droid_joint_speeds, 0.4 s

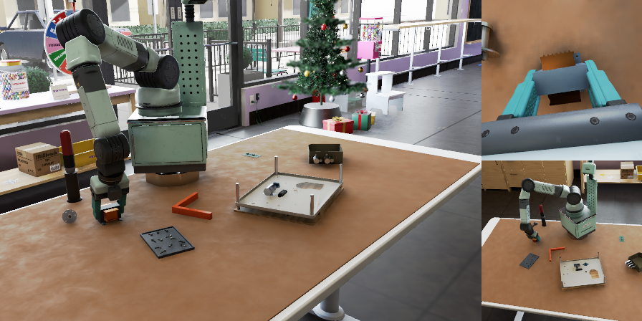R joints 30 61 24 110 -57 46 7, 351 -154 29, -33 -20 -92, -52 85 0, 61. Camera 1654 178 572, -95 4 -30, 5 100 -2

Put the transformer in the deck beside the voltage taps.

[0.06, -0.14, 0.12, 0.13, -0.02, 0.02, -0.10, 0.46]
